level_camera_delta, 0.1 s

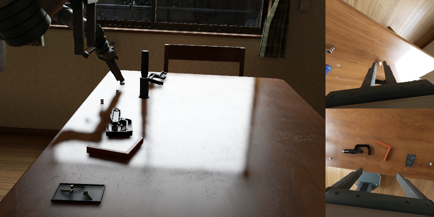R -210 181 1078, 0 100 0, -5 0 -100, 128. L -190 457 1815, 42 86 28, -55 0 83, 26. Base. Camera 490, 1 31 95, 100 -4 0

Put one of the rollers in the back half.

R500500500 L500505500500496500500 B500500500
